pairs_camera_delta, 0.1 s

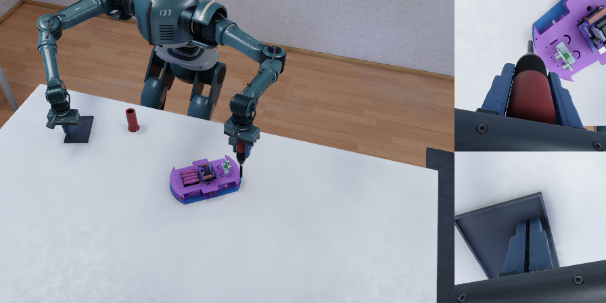R -630 -68 1896, 0 67 74, -100 -2 1, 2. L 48 -1 1597, 2 67 74, -83 -40 38, 35. Base. Camera 1378, 0 -67 -74

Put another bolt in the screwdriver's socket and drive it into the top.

R: position x=+0 y=+0 z=+1 grip=-2 | L: position x=-2 y=-1 z=+1 grip=-35 | base forward=+0 left=+0 turn_left=+0.0
